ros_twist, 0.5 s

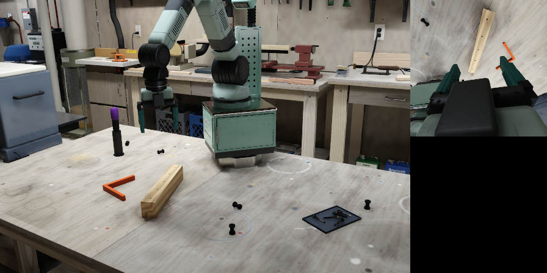R 301 -349 264, -2 0 -100, 2 -100 0, 94. Camera 1540 -449 627, -93 19 -31, 21 98 -3

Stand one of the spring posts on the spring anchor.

twist: {linear: {x: 0.055, y: 0.153, z: -0.129}, angular: {x: 0.01, y: -0.09, z: 0.38}}
gripper: {position: 0.056}
